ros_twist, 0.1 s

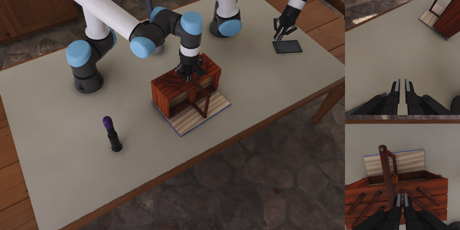R 438 -60 222, 0 0 -100, 0 -100 0, 5. L 378 529 145, 19 -49 -85, -72 -66 22, 10. Camera 1093 -509 1119, -48 27 -83, 49 87 0

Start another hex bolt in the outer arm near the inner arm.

right_twist: {linear: {x: 0.005, y: 0.002, z: -0.002}, angular: {x: 0.00, y: 0.00, z: 0.00}}
right_gripper: {position: 0.000}
left_twist: {linear: {x: -0.044, y: 0.213, z: -0.074}, angular: {x: 0.58, y: 0.39, z: 0.45}}
left_gripper: {position: 0.010}
